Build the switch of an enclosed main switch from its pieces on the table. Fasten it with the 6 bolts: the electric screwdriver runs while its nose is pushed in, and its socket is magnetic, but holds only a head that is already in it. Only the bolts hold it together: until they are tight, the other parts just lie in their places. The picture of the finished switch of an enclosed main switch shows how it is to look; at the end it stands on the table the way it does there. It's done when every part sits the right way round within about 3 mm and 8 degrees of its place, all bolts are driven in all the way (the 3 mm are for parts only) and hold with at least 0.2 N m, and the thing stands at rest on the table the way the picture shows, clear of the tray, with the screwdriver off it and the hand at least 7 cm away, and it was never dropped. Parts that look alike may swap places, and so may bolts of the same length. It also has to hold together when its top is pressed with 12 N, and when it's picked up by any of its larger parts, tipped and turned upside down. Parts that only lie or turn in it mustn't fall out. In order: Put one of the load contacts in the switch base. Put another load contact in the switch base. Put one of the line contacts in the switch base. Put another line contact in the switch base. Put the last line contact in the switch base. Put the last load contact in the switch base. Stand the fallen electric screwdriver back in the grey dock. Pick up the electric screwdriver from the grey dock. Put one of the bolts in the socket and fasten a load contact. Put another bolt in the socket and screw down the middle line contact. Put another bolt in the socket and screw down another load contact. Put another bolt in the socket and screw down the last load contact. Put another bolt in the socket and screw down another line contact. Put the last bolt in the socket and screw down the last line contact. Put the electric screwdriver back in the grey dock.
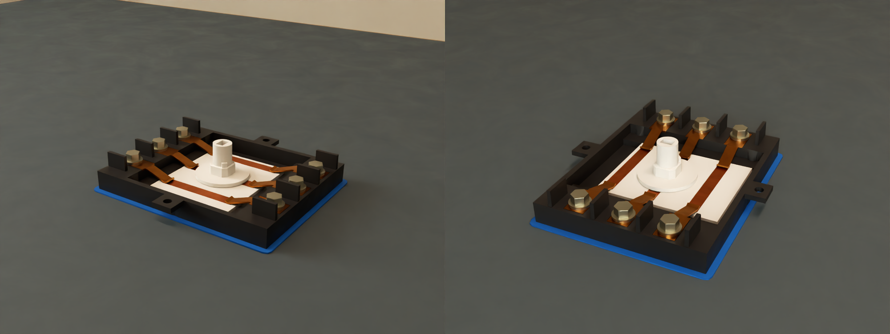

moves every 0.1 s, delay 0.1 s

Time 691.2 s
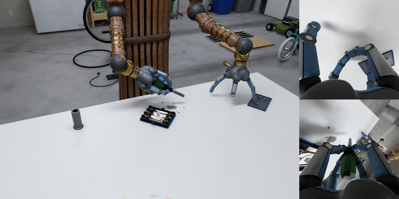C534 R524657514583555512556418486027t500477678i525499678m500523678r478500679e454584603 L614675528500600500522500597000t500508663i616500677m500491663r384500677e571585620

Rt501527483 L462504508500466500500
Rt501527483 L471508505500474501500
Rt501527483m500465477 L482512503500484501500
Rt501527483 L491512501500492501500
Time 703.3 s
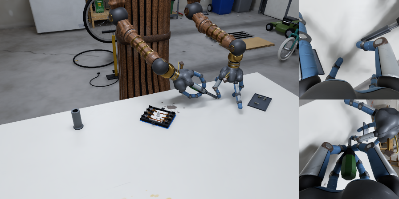C534 R573666524582556514536469412027t500477678i525500678m500523678r478500679e458585591 L613678531500600500402500482069t500544677i646500657m500456677r354500657e569585624

R497503500478486491500t501527483
R496504499476487491500t501527483
R497504500476487491500t501527483 Lt500505502
R498503501478489492500t501527483
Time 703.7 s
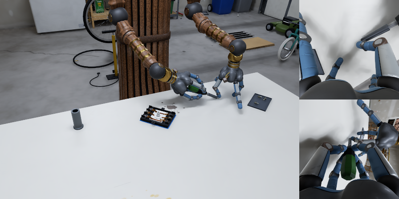C534 R572668523586548513545437436027t500477678i525500678m500523678r478500679e458585589 L613678531500600500402500482068t500544677i646500657m500456677r354500657e569585624

R498503501482491493500t501527483
R498504501492496495500t501527483i462500474r538500473
R499504500504502496500t501527483
R499505501512505498500t501527483 Lt500505502
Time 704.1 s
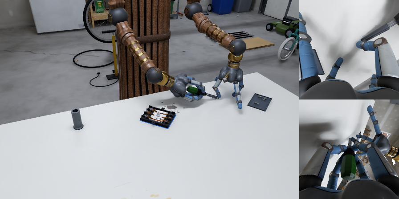C534 R571670523590542513543422454027t500477678i525500678m500523678r478500679e458585587 L613678531500600500402500482068t500544677i646500657m500456677r354500657e569585624

R500505501516506499500t501527483 Lt500506502
R500503500514505499500t501527483 L500500501
R500502501510503499500t501526483 L500499501
R501501502506502500500t501526483 L500497502t500505501
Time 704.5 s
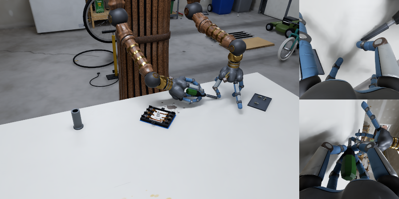C534 R571672523592537514537432436027t500477678i525500678m500523678r478500679e459585583 L613678531500600500402500482070t500546678i646500657m500456677r354500657e569585623

Rt501526483 L500496502
R500497501500500501500t501527483 L502493504t500503501
R498494501500500502500t501527483 L505491506t500501500
R496491501500500503500t501526483 L506491506t500497499
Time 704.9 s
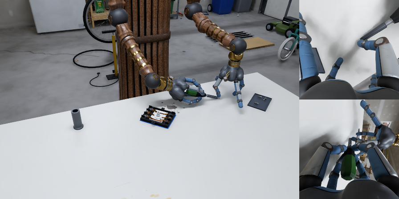C534 R571672523591538515537435434027t500477678i525500678m500523678r478500679e459585585 L614676532500600500402500482074t500549679i646500657m500456677r354500657e569585625

R495489500499500504500t501526483 L505492505t500495499
R495485499498500506500t501526483 Lt500496499
R493482499498500508500t501526484 L500498501
R493481499499500508500t501526484
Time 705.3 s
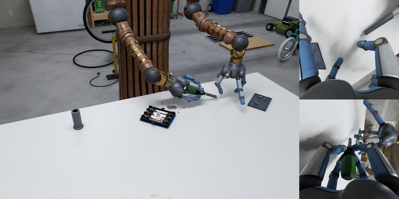C534 R569667523588545514543437435027t500477678i525500678m500523678r478500679e457585592 L616674534500600500402500482070t500545678i646500657m500456677r354500657e568585626

R494483500499500507500t501526484
R496488500499500505500t501526483
R498494501t501526484
Rt501526484
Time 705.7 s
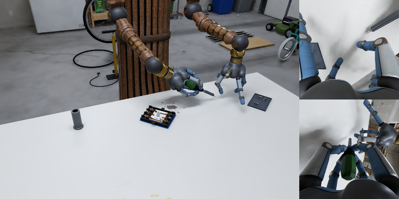C534 R567661522583554513549441436027t500477678i525500678m500523678r478500679e457585596 L616673534500600500402500482069t500545677i646500657m500456677r354500657e569585625

Rt501526484
Rt501526484
Rt501526484
Rt501526484
Rt501526484
Rt501526484
Rt501526484
Rt501526484
Rt501526484
Rt501526484
Rt501526484
Rt501526484
Rt501526484
Rt501526484
Rt501526484
Rt501526484
Rt501526484
Rt501526484
Rt501526484
Rt501526484
Rt501526484
Rt501526484
Rt501526484
Rt501526484
Rt501526484
Rt501526484
Rt501526484
Rt501526484
Rt501526484
Rt501526484i462499474
Rt501526484
Rt501526484
Rt501526484
Rt501526484
Rt501526484
Rt501526484
Rt501526484
Rt501526484
Rt501526484
Rt501526484
Rt501526484
Rt501526484
Rt501526484
Rt501526484
Rt501526484
Rt501526484
Rt501526484
Rt501526484
Rt501526484
R499498500t501526484 Lt500499498m500501498
R497494498499500502500t501526484 L502499499500504500500t500497499i499500501m500504499r502500502
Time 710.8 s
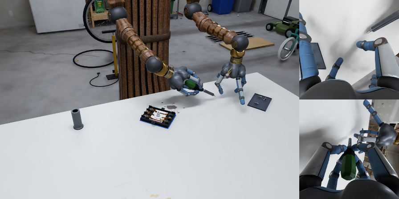C534 R567661523583554513548441436027t500477678i525499678m500523678r478500679e457585596 L616673534500600500402500482069t500545677i646500657m500456677r354500657e568585625

R496489495499500505500t501526484 L505499497500509500500t500493498i496500504m500509497r507500506
R494482490499499510500t501526484 L510499494500517500500t500488495i493500506m500517493
R492475484499498515500t501526484 L514499492500525500500t500485493i491500508m500521490r508500506
R490470478499498519500t501526484 L519499489500532500500t500485492i492500506m500522488r508500506
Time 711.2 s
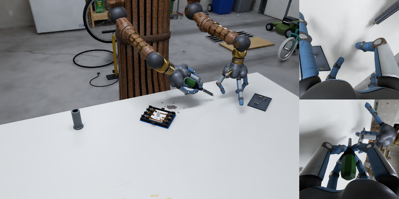C534 R564655519576563513556446437027t500477678i525499678m500523678r478500679e457585594 L619673532500600500400500502048t500535673i642500662m500468673r359500662e571585621

R488469473498498523500t501526484i462500474 L523498486500537500500t500486491i492500506m500519488r508500506
R486471470498497525500t501526484 L524498486500539500500t500507500i505500495m500491496r491500493
R485475470499497525500t501526484 L524498486500540499500t500504496m500489499
R485479471499497525500t501526484m501464476 L523499486499540499500i512500491
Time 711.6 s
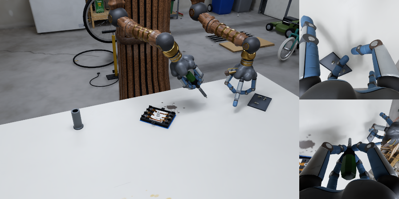C534 R558644507550586513573467441027t500477678i525499678m500523678r478500679e460585578 L630673526499600500418499557026t500526667i633500668m500481661r361500664e578583612

R484483471499497526500t501526484 L523498486499540500500t500504496i512500490m500501501
R485487470499497526500t501526484e518488442 L524498486500540500500t500500498
R485492470498497526500t501526484 L525498486500539499500t500494499m500505500
R484498470499497526500t501526484 L524498486500538499500t500490500m500505500
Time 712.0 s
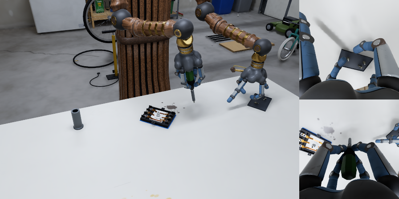C534 R551639494513598513583496444027t500477678i525499678m501523678r478500679e468580555 L641673519499600500467499594034t500530663i643500660m500476663r354500658e586580603

R485502471499497525500t501526484 L522497487500537499500t500499499i502500498m500503498
R486505475499497522500t501526484 L518497490499531500500t500496496i499500500m500512493r503500502
R488507481499498519500t501526484 L514497493499523500500t500490492i496500503m500520486r506500505
R491506487499499514500t501526484 L507497496500514499500t500483489i494500505m500525481r508500507
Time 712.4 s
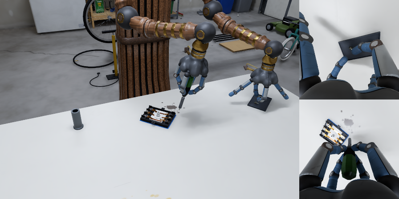C534 R543641482477597511581525448027t500477678i525499678m501523678r479500679e478572538 L650673514499600500519500598019t500523660i641500662m500484659r356500659e593577596

R494503492499499508500t501526484 L503497498500506499500t500487492i494500505m500518487r508500506
R496501497t501525484i462500473 Lt500493497i495500504m500509496r508500506
R498499499499500501500t501525484 Lt500495500i495500503m500505499r508500506
Rt501525484m500464476 Lt500496500i496500503m500503500r508500505
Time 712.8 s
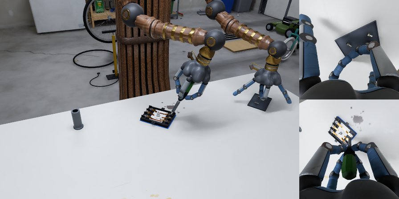C534 R541643478466594510579534448027t500477678i525499678m501523678r479500679e482569534 L652672513500600500528500596000t500513656i633500668m500497652r365500667e594576596

Rt501525484 Lt500504506i511500491m500486510r488500490
Rt501525484 Li515500488r489500491
Rt501525484r538499473 Li513500490r486500489
Rt501525485 Lr493500495
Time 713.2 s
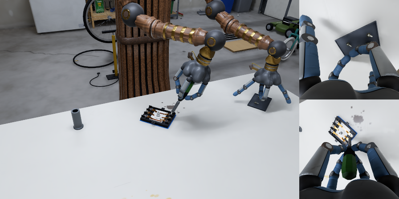C534 R541643478466593510578534448027t500477677i525500678m501523678r479500679e482569534 L652673513500600500528500596009t500516662i636500666m500487661r359500661e594576595

Rt501525485
Rt502525485 Li505500496
Rt502525485 Li505500496
Rt502525485 Li504500496
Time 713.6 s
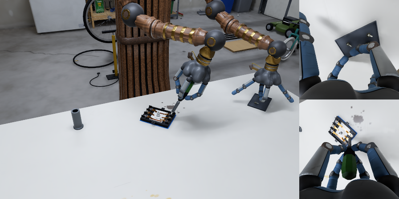C534 R541643478466593510578534448027t500477678i525500678m501523678r479500679e482569534 L652672513500600500528500596013t500517663i643500661m500484663r355500658e594576596

Rt502525485
Rt502525485 Li503500497
Rt502525485 Li503500497
Rt502525485 Li503500497
Rt502525485 Li503500497
Rt502525485 Li503500497
Rt502525485 Li503500497
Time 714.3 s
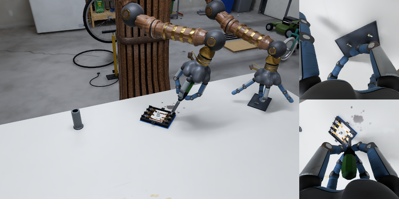C534 R541643478466593510578534448027t500477678i525500678m501523678r479500679e482569534 L652672513500600500528500596013t500517663i640500663m500484663r355500659e594576595

Rt502525485
Rt502525485 Li503500497
Rt502525485 Li503500497
Rt502525485 Li506500495
Rt502525485
Rt502525485
Rt502525485
Rt502525485
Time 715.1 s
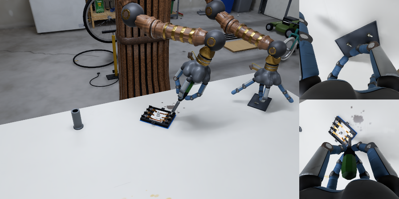C534 R541643478466593510578534448027t500477678i525500678m501523678r479500679e482569534 L652672513500600500528500596013t500517663i645500658m500484663r355500659e594576596

Rt502525485
Rt502525485
Rt502525485
Rt502525485
Rt502525485
Rt502525485
Rt502525485
Rt502525485
Rt502525485
Rt502525485
Rt502525485
Rt502525485
Rt502525485
Rt502525485
Rt502525485
Rt502525485
Rt502525485
Rt502525485
Rt502525485
Rt502525485
Rt502525485
Rt502525485r538498473
Rt502525485
Rt502525485
Rt502525485r538499473
Rt502525485
Rt502525485
Rt502525485m499464476
Rt502525485
